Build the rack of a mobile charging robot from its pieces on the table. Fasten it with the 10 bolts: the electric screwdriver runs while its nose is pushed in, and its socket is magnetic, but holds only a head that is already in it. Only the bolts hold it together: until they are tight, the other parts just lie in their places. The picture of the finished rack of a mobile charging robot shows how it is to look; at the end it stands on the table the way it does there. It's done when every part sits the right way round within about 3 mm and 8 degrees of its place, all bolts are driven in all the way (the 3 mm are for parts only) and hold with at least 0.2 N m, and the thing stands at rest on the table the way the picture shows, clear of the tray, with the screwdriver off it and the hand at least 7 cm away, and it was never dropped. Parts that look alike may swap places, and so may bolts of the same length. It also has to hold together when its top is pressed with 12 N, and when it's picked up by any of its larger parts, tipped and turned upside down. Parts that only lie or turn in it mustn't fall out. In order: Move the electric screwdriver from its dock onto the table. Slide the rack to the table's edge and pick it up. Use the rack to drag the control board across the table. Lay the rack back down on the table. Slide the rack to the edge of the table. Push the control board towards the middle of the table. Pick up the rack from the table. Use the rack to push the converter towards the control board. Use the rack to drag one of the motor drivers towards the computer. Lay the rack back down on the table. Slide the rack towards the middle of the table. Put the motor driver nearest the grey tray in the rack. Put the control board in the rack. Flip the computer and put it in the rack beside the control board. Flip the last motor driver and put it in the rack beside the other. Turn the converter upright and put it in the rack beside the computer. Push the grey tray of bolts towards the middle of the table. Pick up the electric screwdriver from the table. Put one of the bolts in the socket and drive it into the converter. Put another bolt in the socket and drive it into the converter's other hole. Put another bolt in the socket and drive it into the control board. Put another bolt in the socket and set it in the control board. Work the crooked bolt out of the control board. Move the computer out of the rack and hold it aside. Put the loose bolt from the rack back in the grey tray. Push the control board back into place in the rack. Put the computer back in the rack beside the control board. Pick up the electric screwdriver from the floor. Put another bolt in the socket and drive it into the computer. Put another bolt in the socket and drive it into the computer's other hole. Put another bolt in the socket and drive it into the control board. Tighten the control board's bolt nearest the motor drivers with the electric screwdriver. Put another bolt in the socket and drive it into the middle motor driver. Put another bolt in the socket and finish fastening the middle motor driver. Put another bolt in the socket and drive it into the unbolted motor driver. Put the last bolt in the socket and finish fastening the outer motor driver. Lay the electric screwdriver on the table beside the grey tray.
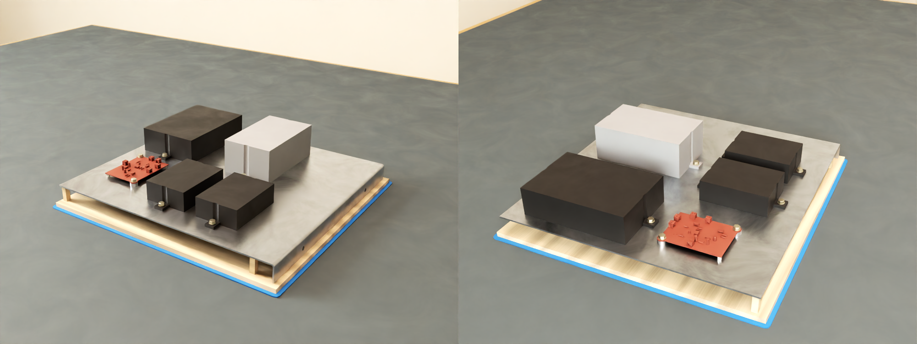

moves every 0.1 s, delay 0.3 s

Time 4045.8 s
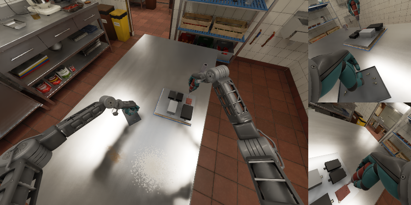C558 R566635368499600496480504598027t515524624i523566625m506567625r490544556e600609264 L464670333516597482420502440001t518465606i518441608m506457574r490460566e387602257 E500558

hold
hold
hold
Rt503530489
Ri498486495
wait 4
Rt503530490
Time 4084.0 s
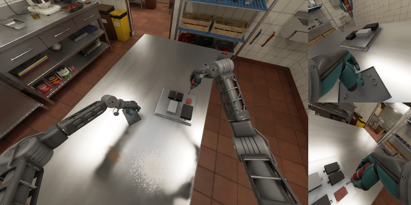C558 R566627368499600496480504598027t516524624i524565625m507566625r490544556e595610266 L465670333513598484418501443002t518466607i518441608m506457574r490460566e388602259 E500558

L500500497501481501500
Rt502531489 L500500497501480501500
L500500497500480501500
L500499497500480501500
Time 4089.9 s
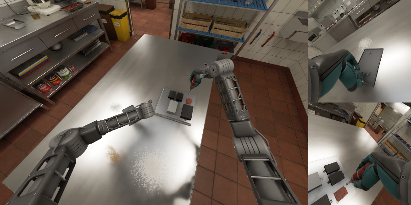C558 R566627368499600496480504598027t515524624i523565625m507567625r490544556e595610266 L465669323499600500598501480002t518466607i518441608m506457574r490460566e415610270 E500558

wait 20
Ri499486495 Lt500499500i500501500
L501500501500503500500t500495500i500505500
Rm499485494 L501500501500508500500
Ri497487496 L501501501500514500500i501505500
L500501500500517500500i501505500
Rt503531489 L500501501500519500500t500497500
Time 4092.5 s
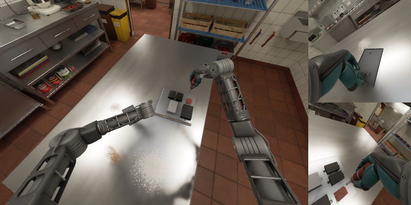C558 R566627368499600496480504598027t515524624i525565625m507567625r490544556e595610266 L465669323499600500598501478000t518464607i518442608m506457574r490460566e415610270 E500558

L501501502500520500500t500497500e485490499
L501501502500520500500t500500499i500502499
L501501501500519500500t500497497i500505497m500500499r500500499
L501501501500519499500t501494496i501507496m500500497r500500497
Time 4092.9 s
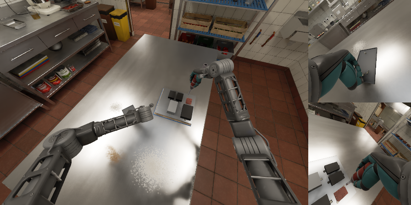C558 R566627368499600496480504598027t515524624i524565625m506566625r490544556e595610266 L466669323498600500590501457000t518461607i519448608m506457574r490460566e410608269 E500558

L501501501500519499500m500500497
L501502501500519500500i501506496m500500497r500500497
L501502501500519500500m500500497r500500497
L501501501500520500500m500500497r500500497e485490496
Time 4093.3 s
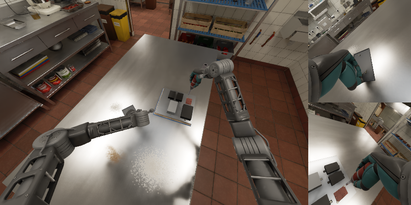C558 R566627368499600496480504598027t515524624i524565625m506566625r490544556e595610266 L466670323499600501575501434000t517460606i519449608m506457573r490460564e404605268 E500558

L501501502500520499500m500500497r500500497
L501501502500519499500m500500497r500499497
L501502501500519500500m500500497
L502500501500519500500m500500497r500499498
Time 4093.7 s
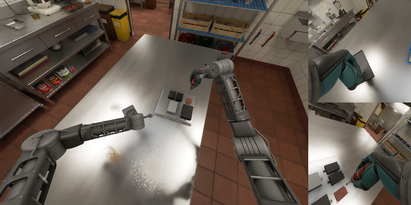C558 R566627368499600496480504598027t515524624i524565625m506566625r490544556e595610266 L467671324499600501554501416000t518460606i519450607m506457569r490460560e398602267 E500558

L501500501500519500500m500500497r500499498
L501500502500519499500m500499498e487489495
L501501502500520499500r500499499
L501501502500519500500m500499499r500499500
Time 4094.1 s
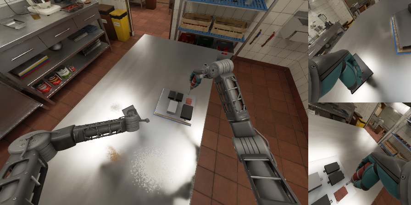C558 R566627368499600496480504598027t515524624i524565625m506566625r490544556e595610266 L467672324499600501529501404000t518460606i519450607m506457565r490459557e393599264 E500558

L501501501500519500500
L501500501499519500500
L501500501499520500500
L501500502500520499500
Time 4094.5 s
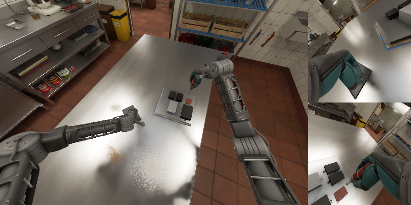C558 R566627368499600496480504598027t515524624i524565625m506566625r490544556e595610266 L468672325500600501501501400000t518460606i519450607m506456563r490458556e388596262 E500558

L502500502500519499500
L502500501500519500500e496488502
L502500501500519500500
L502500502500519500500
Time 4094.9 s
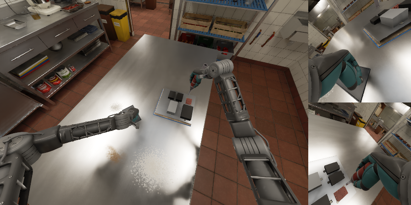C558 R566627368499600496480504598027t515524624i524565625m506566625r490544556e595610266 L468672325500600501473501404000t518460606i519450607m506455563r490457556e385593261 E500558

L502500502499519500500
L502500501499520500500
L502500501500520500500
L501501501500518500500
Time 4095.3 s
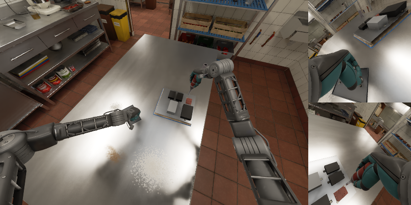C558 R566627368499600496480504598027t515524624i524565625m506566625r490544556e595610266 L469672325500600501448501414000t518460606i519450607m506455563r490457556e384588262 E500558

L501502501500516500500e507484510
L501505501500512500500
L502510501
L500513501
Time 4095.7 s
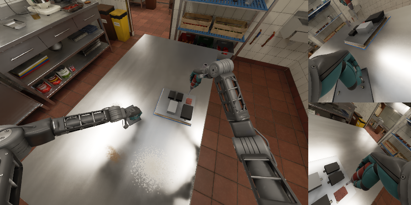C558 R566627368499600496480504598027t515524624i524565625m506566625r490544556e595610266 L469672326500600500427500432000t518460606i519450607m506455563r490457556e385582264 E500558

L499512502
L497507505
R500499501 L496503506
L494500507
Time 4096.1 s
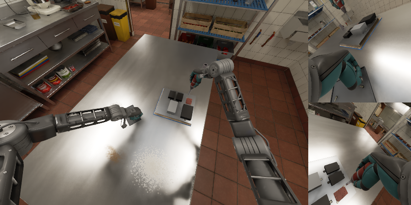C558 R566626368499600496480504598027t515524624i524565625m506566625r490544556e595610266 L470675326500600500420500440000t518460606i519450607m506455563r490457556e388580267 E500558

L494500507
L495500507
L496500507
L497499505
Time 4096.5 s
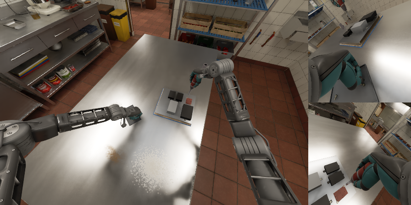C558 R566627368499600496480504598027t515524624i524565625m506566625r490544556e595610266 L468677328500600500420500440000t518460606i519450607m506455563r490457556e388581267 E500558

L499496502
L497490504
L493484509
L490481514
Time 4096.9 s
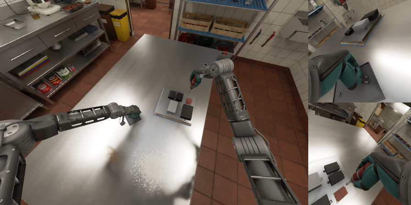C558 R566627368499600496480504598027t515524624i524565625m506566625r490544556e595610266 L466677330500600500420500440000t518460606i519450607m506455563r490457556e389581268 E500558

L489482515
L492488511
L496494505
L499499501
